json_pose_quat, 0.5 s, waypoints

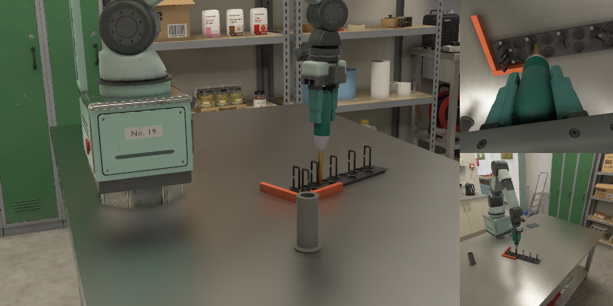R 397 -121 167, -4 -1 -100, 92 38 -4, 36. Camera -203 -1332 449, 29 92 -26, 95 -31 -3
{"arm": {"position": [0.397, -0.121, 0.167], "rotation": [0.015, -0.556, -0.831, 0.015], "gripper": 0.036}}

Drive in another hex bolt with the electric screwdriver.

{"arm": {"position": [0.397, -0.121, 0.163], "rotation": [0.013, -0.556, -0.831, 0.015], "gripper": 0.026}}
